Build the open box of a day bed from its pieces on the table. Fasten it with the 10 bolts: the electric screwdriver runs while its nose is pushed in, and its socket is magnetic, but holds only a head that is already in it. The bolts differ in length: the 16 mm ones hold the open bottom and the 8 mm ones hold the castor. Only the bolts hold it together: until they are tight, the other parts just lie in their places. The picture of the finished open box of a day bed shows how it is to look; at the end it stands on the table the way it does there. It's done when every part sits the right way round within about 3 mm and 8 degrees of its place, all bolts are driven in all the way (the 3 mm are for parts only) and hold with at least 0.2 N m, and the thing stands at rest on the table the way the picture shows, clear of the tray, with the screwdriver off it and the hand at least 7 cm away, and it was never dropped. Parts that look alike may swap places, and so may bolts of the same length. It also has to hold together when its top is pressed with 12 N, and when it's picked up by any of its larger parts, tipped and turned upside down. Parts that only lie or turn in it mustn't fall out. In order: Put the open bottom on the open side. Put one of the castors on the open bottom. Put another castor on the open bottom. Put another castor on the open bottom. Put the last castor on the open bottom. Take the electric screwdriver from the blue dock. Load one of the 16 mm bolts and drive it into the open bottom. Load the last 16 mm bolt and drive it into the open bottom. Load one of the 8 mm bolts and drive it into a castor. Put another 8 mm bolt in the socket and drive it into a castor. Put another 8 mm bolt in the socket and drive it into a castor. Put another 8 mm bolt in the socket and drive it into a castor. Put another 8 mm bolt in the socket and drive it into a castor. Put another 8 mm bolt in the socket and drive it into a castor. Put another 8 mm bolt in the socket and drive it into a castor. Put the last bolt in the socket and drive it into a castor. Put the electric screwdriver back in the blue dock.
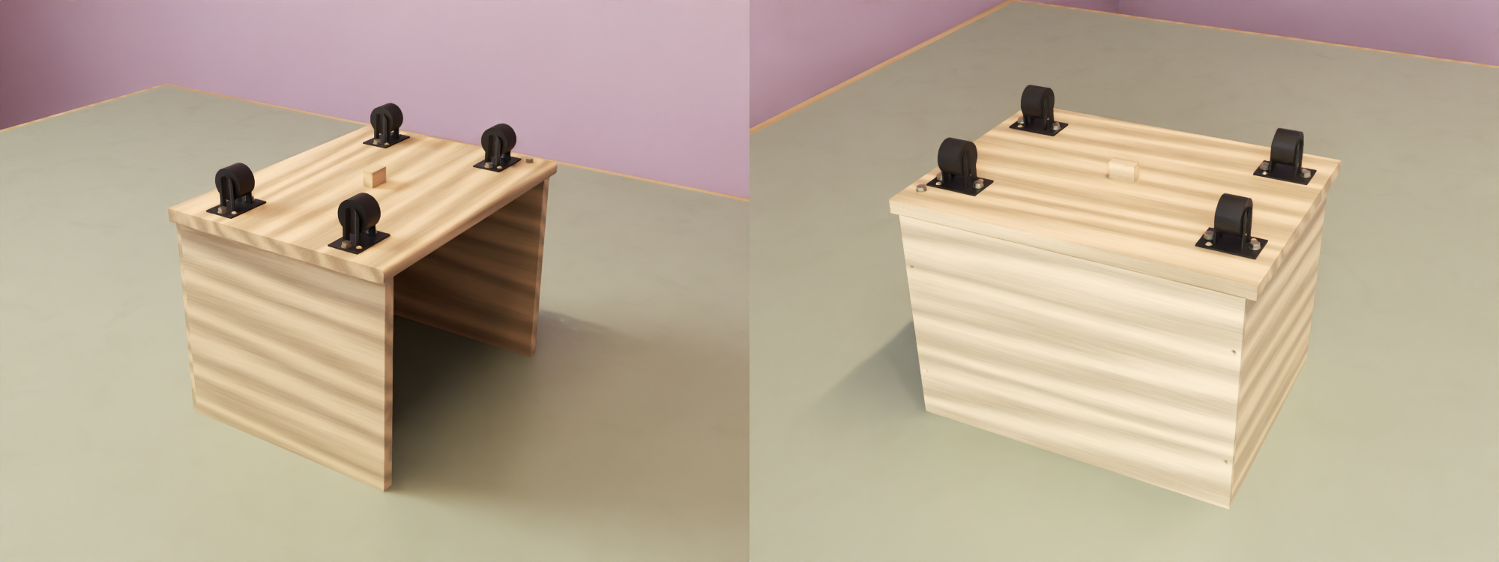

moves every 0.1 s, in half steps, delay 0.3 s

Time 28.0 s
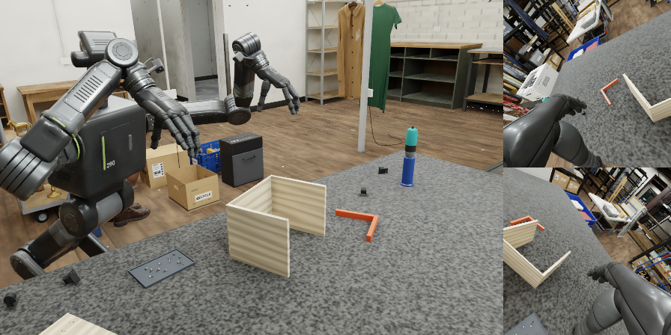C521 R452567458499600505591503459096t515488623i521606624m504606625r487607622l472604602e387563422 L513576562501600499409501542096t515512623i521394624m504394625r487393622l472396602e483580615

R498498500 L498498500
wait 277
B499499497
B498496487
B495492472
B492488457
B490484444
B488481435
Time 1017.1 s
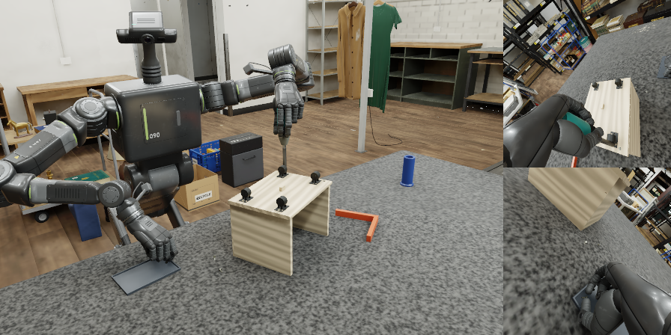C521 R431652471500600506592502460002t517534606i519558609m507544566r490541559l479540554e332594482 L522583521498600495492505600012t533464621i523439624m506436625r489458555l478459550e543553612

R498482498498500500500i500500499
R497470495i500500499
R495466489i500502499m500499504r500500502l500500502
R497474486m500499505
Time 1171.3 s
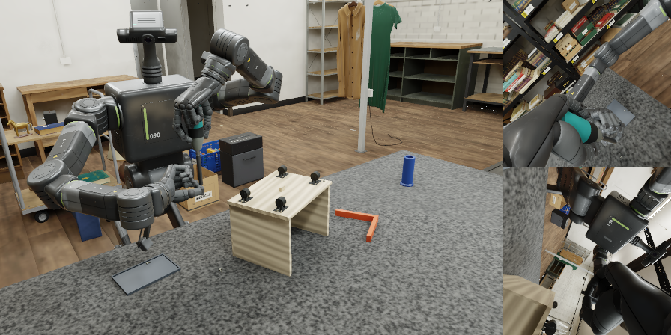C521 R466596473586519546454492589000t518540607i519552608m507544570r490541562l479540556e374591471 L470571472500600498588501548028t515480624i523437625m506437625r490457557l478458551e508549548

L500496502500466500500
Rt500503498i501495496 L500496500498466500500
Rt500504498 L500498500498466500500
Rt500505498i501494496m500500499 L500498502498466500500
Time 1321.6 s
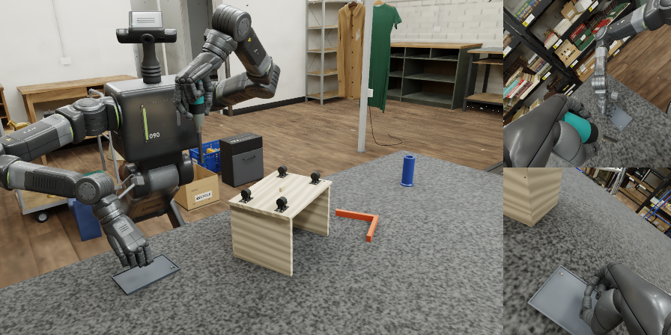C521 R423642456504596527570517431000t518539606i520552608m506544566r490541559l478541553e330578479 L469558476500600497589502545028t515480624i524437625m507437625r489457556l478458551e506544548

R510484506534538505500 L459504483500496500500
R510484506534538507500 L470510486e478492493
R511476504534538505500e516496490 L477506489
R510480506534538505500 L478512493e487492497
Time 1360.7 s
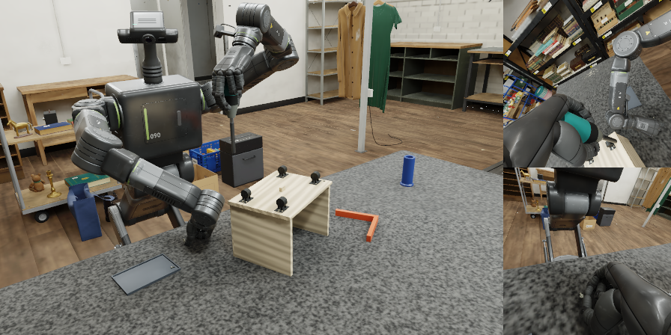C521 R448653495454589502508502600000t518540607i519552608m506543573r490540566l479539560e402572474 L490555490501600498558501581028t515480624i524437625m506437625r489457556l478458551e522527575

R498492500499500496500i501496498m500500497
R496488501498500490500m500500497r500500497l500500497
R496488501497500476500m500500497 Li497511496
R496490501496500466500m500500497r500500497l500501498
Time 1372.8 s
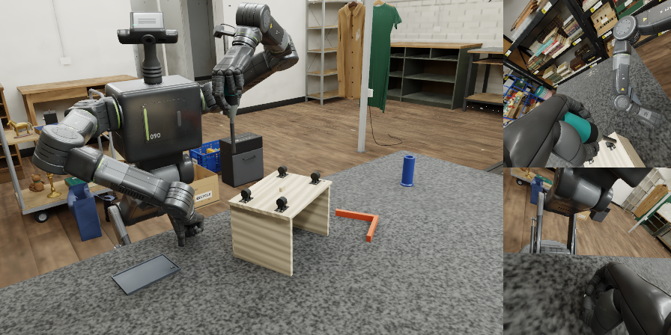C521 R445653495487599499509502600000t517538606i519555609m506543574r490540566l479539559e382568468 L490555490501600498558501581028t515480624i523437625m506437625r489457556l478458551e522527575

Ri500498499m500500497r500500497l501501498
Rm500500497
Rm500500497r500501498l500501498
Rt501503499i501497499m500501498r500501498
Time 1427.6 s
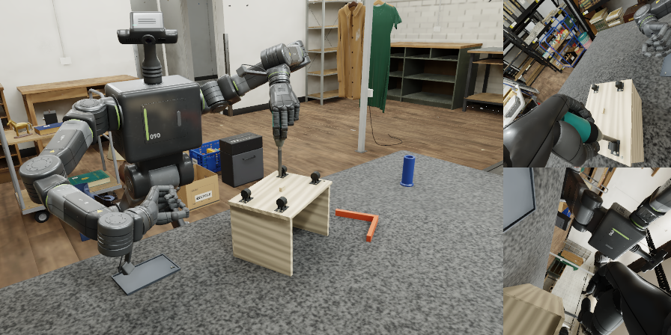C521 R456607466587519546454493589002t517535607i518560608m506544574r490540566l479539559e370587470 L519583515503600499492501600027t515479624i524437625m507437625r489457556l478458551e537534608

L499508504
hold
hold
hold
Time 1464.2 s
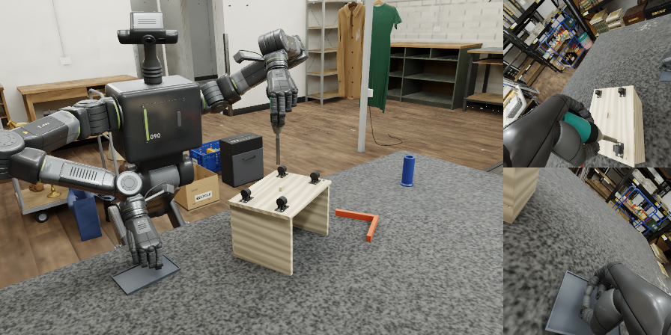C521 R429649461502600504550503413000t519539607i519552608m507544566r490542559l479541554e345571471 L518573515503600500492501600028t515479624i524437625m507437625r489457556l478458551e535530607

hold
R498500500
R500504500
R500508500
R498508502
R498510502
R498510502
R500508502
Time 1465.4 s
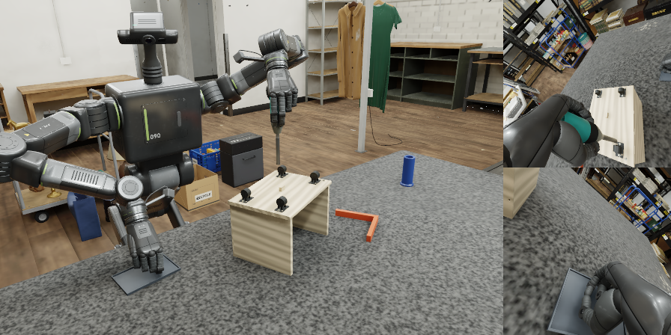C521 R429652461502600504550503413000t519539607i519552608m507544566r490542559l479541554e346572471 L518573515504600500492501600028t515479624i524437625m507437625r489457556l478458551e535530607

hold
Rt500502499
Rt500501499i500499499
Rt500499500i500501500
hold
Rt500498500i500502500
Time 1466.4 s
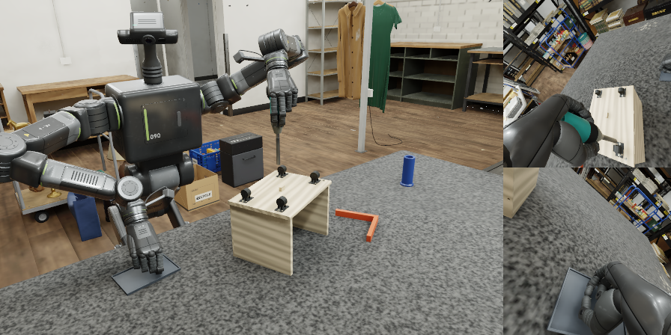C521 R429652461502600504550503413000t518538606i519553607m507544566r490542559l479541554e346572471 L518573515503600500492501600028t515479624i524437625m506437625r489457556l478458551e535530607

hold
Ri500502501
Ri500501501
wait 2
Lt499475493
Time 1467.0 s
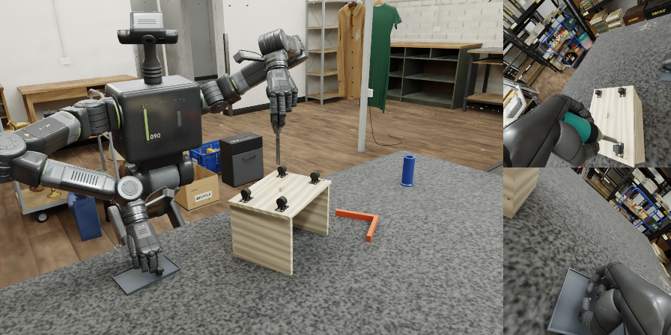C521 R429652461502600504550503413001t518535606i519559608m507544566r490542559l479541554e346572471 L518573515503600500492501600028t515479624i524437625m506437625r489457556l478458551e535530607

hold
Ri500500501 Lm500510496
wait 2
R496490501
R493478497i500499500
R488468494i500501499m500500501r500500501l500500501
R484468491m500500504r500499503
R486476493t499500500m500500506r500498503l500499502
R491488498m500500506r500498503
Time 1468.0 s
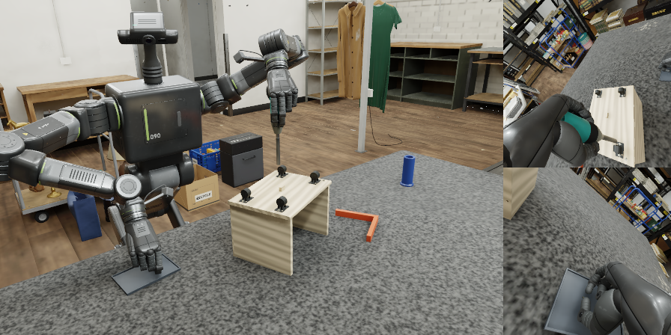C521 R428650460502600504550503413001t518535606i519558609m507544566r490542559l479541554e345572471 L518573515503600500492500600028t515479624i524437625m506437625r489457556l478458551e535530607

Ri499500500r500499503l500500502
Rl500500502
Rm499500501
Rr500501501l500500502
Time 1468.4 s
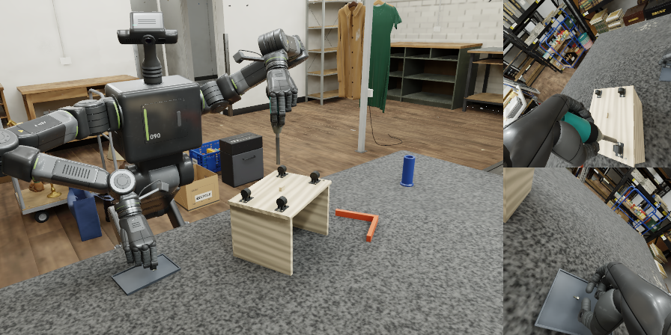C521 R426646459502600504550503413001t518535606i519560608m507544573r490539563l478540556e341570472 L518573515504600500492501600028t515479624i524437625m506437625r489457556l478458551e535530607

Rr500501501
Rr500501501l500500501
Rr500500501l501499501
hold
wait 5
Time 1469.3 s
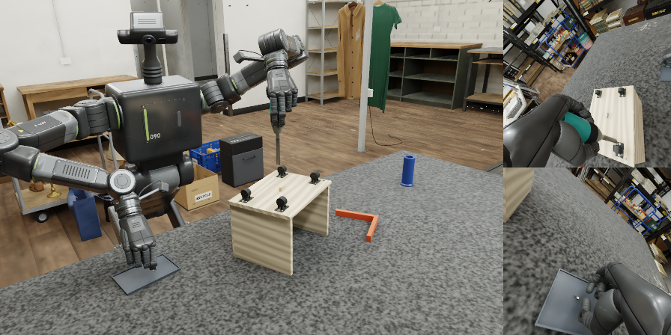C521 R426646459502600504550503413002t517535606i518560608m506544574r490540566l479539559e341570472 L518573515504600500492501600028t515479624i524437625m506437625r489457556l478458551e535530607

hold
R500498502
R505504505
R510512508
R512518509
R510518510
R506518507
R501516504
hold
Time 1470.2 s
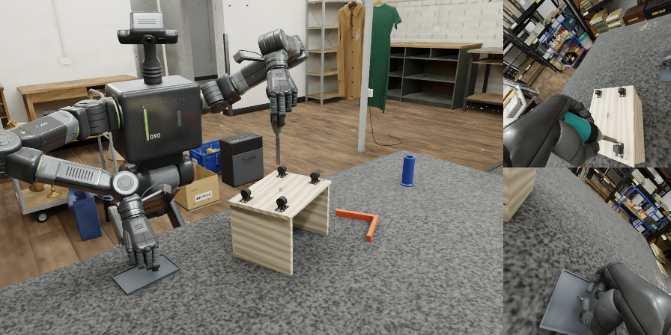C521 R427648460502600504550503413002t517535606i518560608m506544574r490540566l479539559e344571472 L518573515504600500492501600028t515479624i524437625m506437625r489457556l478458551e535530607

R500502502
R500498502
hold
hold
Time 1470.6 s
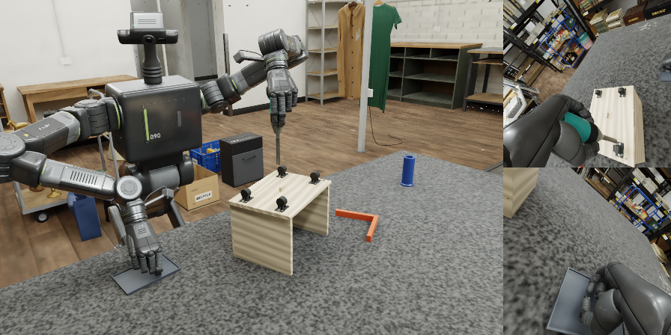C521 R428652461502600504550503413002t517535606i518560608m506544574r490540566l479539559e345573471 L518573515504600500492501600028t515479624i524437625m506437625r489457556l478458551e535530607

hold
R498498500
hold
R498500500
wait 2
R498502500t500501500i500498500
Rt500504500i501495500
R498500502
Ri500496501
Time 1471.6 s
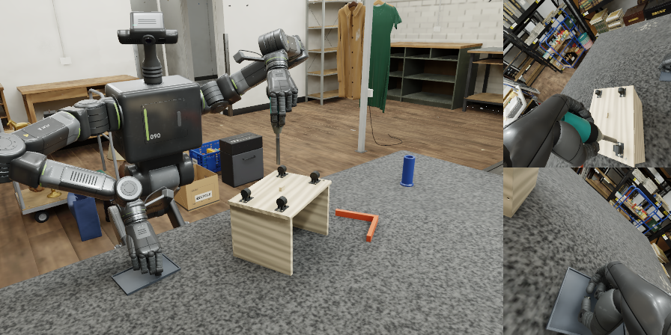C521 R428652461502600504550502413001t517535606i518559608m506544574r490540566l479539559e345573471 L518573515503600500492501600028t515479624i524437625m506437625r489457556l478458551e535530607

Rt500499500
Rt500500499i500498499r500500499
R498500502t500502499i500497499m500500497r500500497l500500497
R498498502t500502499
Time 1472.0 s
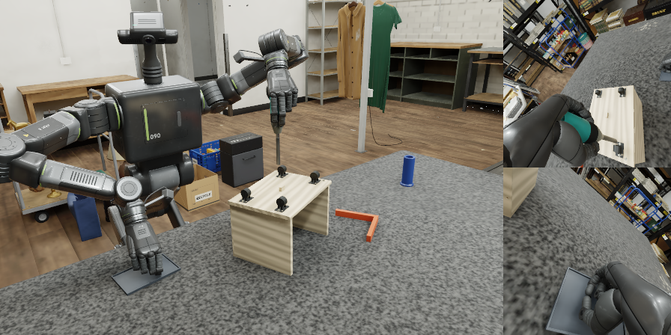C521 R428652461503600504550502413000t518539606i519555607m506544574r490540566l479539559e345573471 L518573515503600500492501600028t515479624i524437625m506437625r489457556l478458551e535530607

Rm500500497r500500497
Rt500502499i500498499m500500497r500500497l500500498
R500498500m500500497l500501498
Ri500498499m500500497r500501498l500501498
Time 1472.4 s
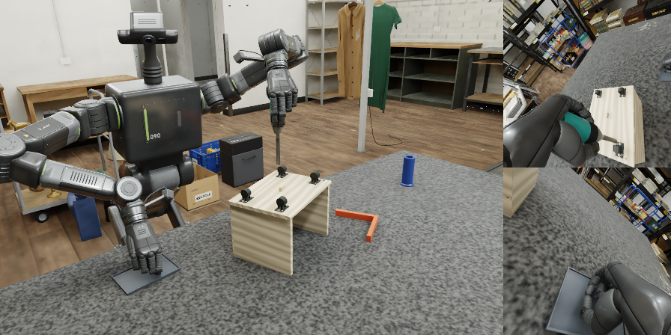C521 R428652461502600504550503413000t518539606i519553607m506543571r490540564l479539557e345573471 L518573515503600500492501600028t515479624i524437625m506437625r489457556l478458551e535530607

Rm500501498r500501498l500501498
hold
Rr499501499
hold
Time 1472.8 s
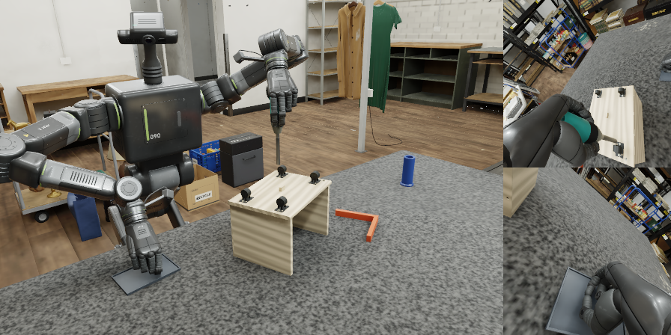C521 R428652461502600504550503413000t517539605i519553607m506544567r490540561l479540554e345573471 L518573515504600500492501600028t515479624i524437625m506437625r489457556l478458551e535530607

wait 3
R498496502
R500492502
R500486502i500497499
R502478502
R500476502
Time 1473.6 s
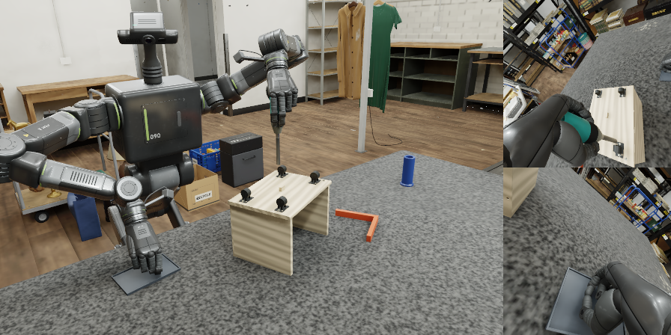C521 R428652461502600504550503413000t517539606i519553607m506544567r490541559l478541553e345573471 L518573515503600500492501600028t515479624i524437625m506437625r489457556l478458551e535530607

hold
hold
hold
hold
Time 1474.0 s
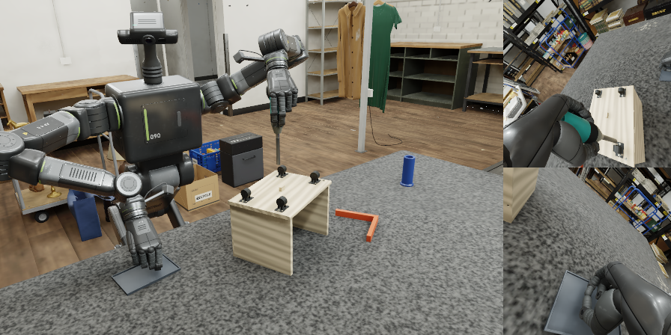C521 R429649461502600504550503413000t517539606i519552608m506544567r490541559l478541553e345572471 L518573515503600500492501600028t515479624i524437625m506437625r489457556l478458551e535530607

hold
hold
Ri501497498
hold
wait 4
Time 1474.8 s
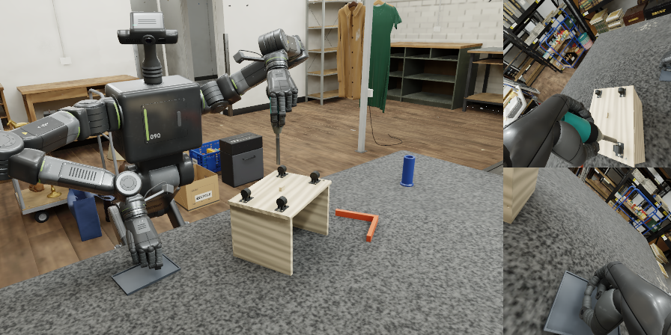C521 R429648461502600504550503413000t517539606i520552608m506544567r490541559l478541553e345571471 L518573515503600500492501600028t515479624i524437625m506437625r489457556l478458551e535530607

hold
hold
hold
Rt501502500
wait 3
Rt500502499
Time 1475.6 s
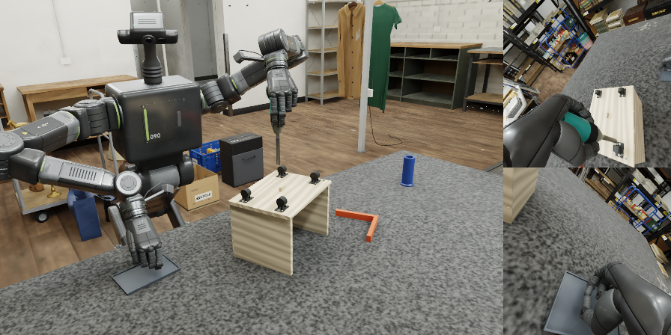C521 R429648461502600504550503413000t518539606i520552608m506544567r490541559l478541553e345571471 L518573515503600500492501600028t515479624i524437625m506437625r489457556l478458551e535530607

hold
hold
hold
hold
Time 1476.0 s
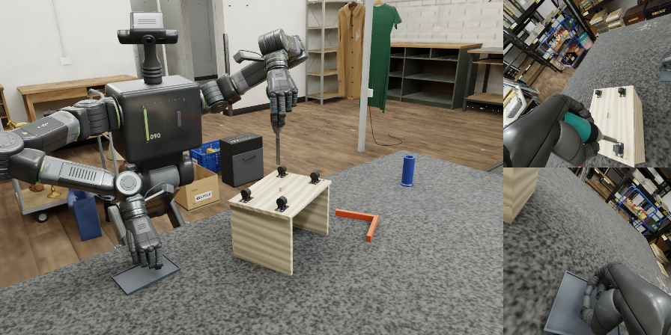C521 R429648461502600504550503413000t518539606i520552608m506544567r490541559l478541553e345571471 L518573515503600500492501600028t515479624i524437625m506437625r489457556l478458551e535530607

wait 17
R498494502 L494492499500502500500
R500486502502504500500 L479484490500510500500
R502480502504508499500 L459476474500522500500
R502478502506512501500 L434472453500538500500
R504476501511518502500 L419472442500546500500e481490424
R506474501515526501500 L424476445500542500500
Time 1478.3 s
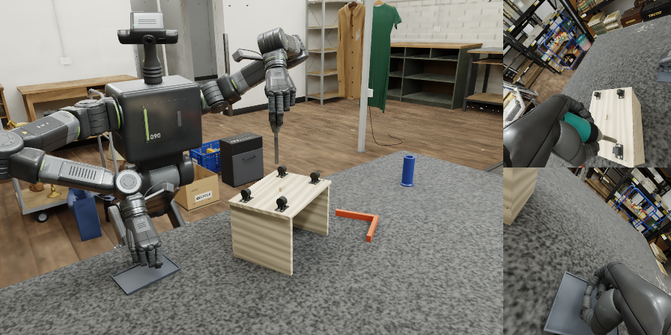C521 R429647461503600505549503413000t518539606i520552608m506544567r490541559l478541553e345571471 L516572514503600500496500600028t515479624i524437625m506437625r489457556l478458551e534530606

R510472500518532500500 L437480457500534500500
R509474502523536501500 L447484467500528500500
R513472501523540501500 L450484470498528500500e481498453
R513472501525542503500 L450484468498528500500
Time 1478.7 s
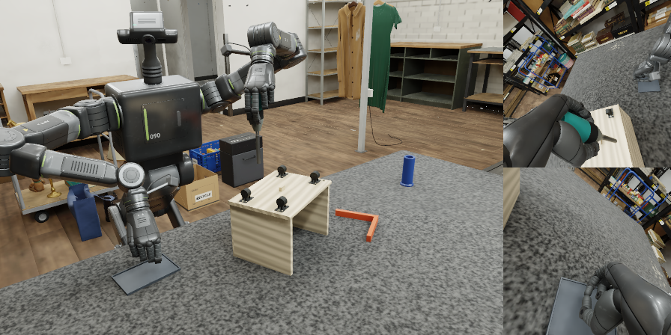C521 R430643461503599512536510407000t518539606i520552608m506544567r490541559l478541553e347569471 L504567502503600499523500597028t515479624i524437625m506437625r489457556l478458551e531528593

R513474501525542503500 L450484468498528500500
R511474502525542503500 L450484468500528500500
R511476504523542503500 L452484468500528500500
R509474504523542503500 L451484466500528500500
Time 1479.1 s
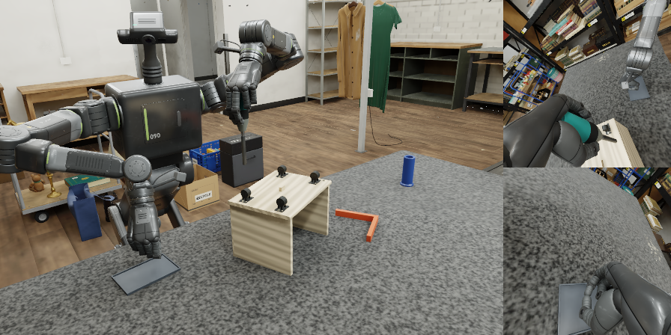C521 R432638462508596526511525404000t518539606i520552608m506544567r490541559l478541553e352567469 L495565494503600498541500591028t515479624i524437625m506437625r489457556l478458551e527528584

R511474504523540503500 L451484464498528500500e465504444
R511474504523542503500 L449484464498528500500
R511476504523540503500e526490496 L449484466498526500500
R511476504524540505500 L449484466500528500500
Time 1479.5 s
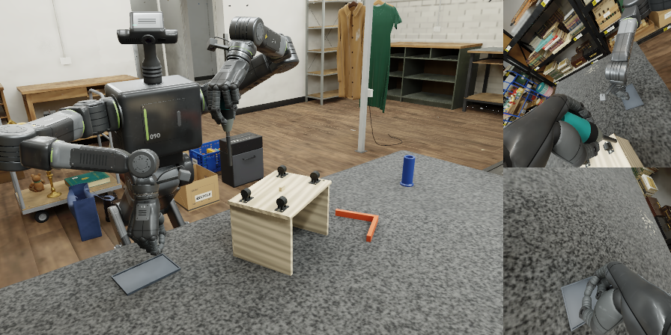C521 R435633463516591538484541410000t518539606i520552608m506544567r490541559l478541553e357566468 L486563486503600498557500582028t515479624i524437625m506437625r489457556l478458551e523529573

R511474504524540505500 L449486466500528500500
R512474506524540505500 L449484466500528500500e442504443
R510476506524540505500 L452486470500526500500
R512476506526540504500 L457488475498524500500
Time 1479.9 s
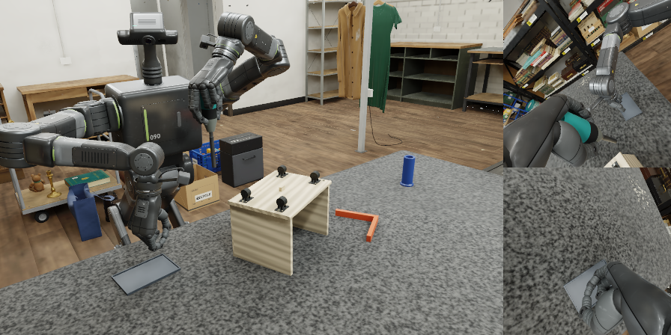C521 R438629464525585547460553425000t518539606i520552608m506544567r490541559l478541553e361564468 L477561478502600497571501570028t515479624i524437625m506437625r489457556l478458551e515530562

R510480508526540506500 L462496478498522500500
R513478505526538506500 L466498477498520500500
R512476506526538506500 L469502480500518500500
R511476504526538506500 L479510490
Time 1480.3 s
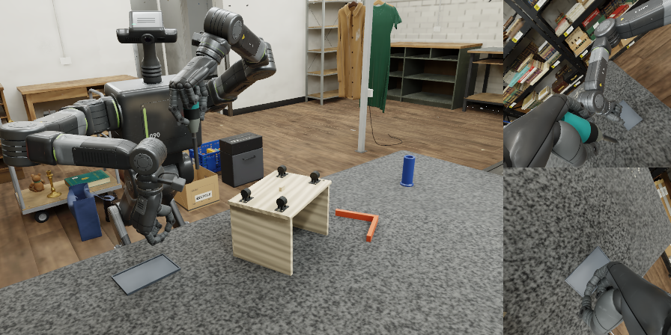C521 R441624465536578552441562448000t518539606i520552608m506544567r490541559l478541553e364563468 L468559470501600496582501557028t515479624i524437625m506437625r489457556l478458551e504531552

R512476506526538506500 L491518498500504500500
R514480507528536506500 L501522504
R514480509530536506500 L505520503
R512482508530536507500 L503516503e504506501
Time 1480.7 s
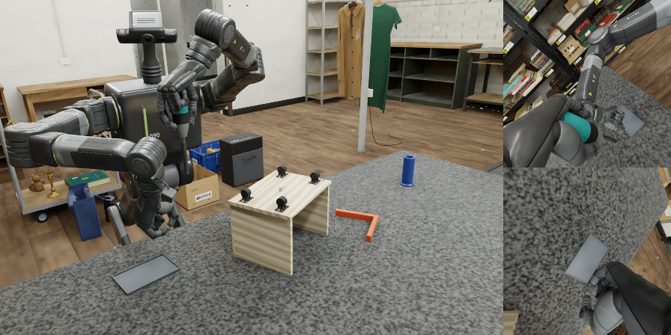C521 R444619465547570554428566476000t518539606i520552608m506544567r490541559l478541553e367564467 L463561465501600496588501548028t515479624i524437625m506437625r489457556l478458551e496533546

R510482506530536507500e510510498 L500510502
R510484506532534507500 L499508504
R513478505532534507500 L499500504
R512484508533532509500
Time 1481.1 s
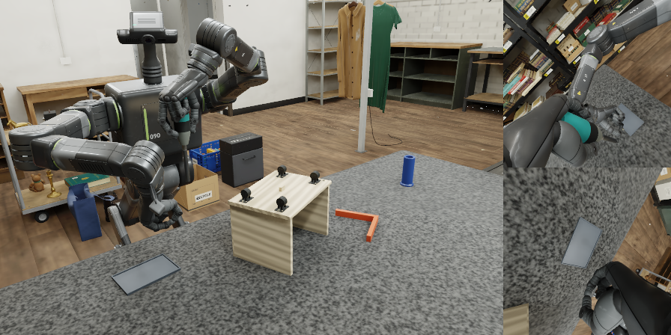C521 R447615466557562555423564507000t518539606i520552608m506544567r490541559l478541553e369566467 L463566465501600496588501548028t515479624i524437625m506437625r489457556l478458551e498536546

R513484505534530507500 L501498504
R513484505534530507500
R514484507536530506500
R512482509536528506500
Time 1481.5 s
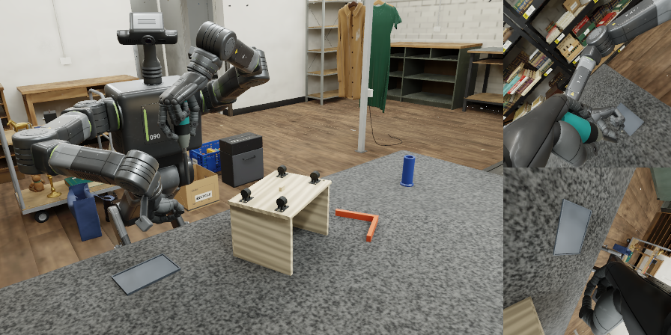C521 R450612466566553553425555537000t518539606i520552608m506544567r490541559l478541553e371568467 L463567465501600496588501548028t515479624i524437625m506437625r489457556l478458551e499536547

R514482509538526506500
R514482509540524505500 Lm499511495
R514484509540524505500
R514482507540522503500
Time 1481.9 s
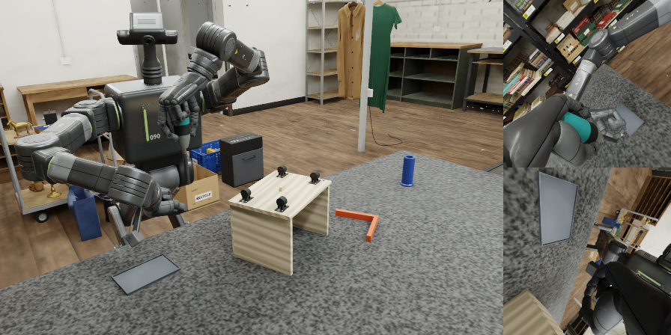C521 R453608466574544551433540563000t518539606i520552608m506544567r490541559l478541553e372571467 L463567465501600496588501548028t515479624i524437625m506437625r489457556l478458551e498536547

R514478507540522503500
R514478509539518501500
R512478508537516500500 Lm500510496
R512478506531512499500
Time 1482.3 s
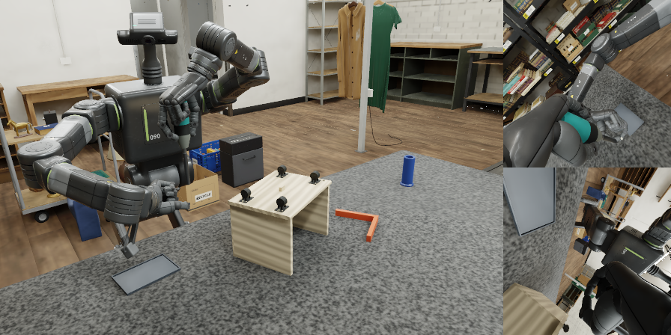C521 R456605467580533550443518580000t518539606i520552608m506544567r490541559l478541553e372576468 L463567465501600496588501548028t515479624i523437625m506437625r489457556l478458551e499536547

R508480506523510501500
R506480507516506500500
R503484505510504500500
hold
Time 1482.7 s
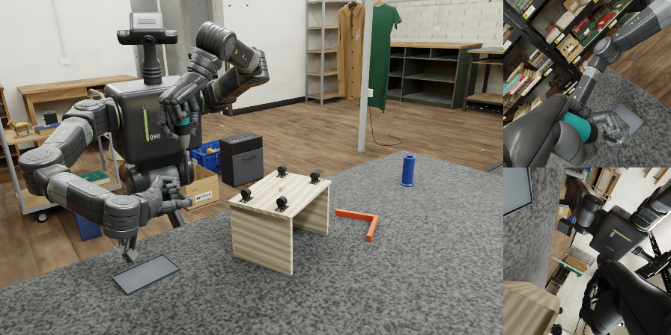C521 R459601467585522548451498587000t518539606i520552608m506544567r490541559l478541553e372581468 L463567465501600496588501548028t515479624i523437625m506437625r489457556l478458551e499536547

hold
hold
hold
hold
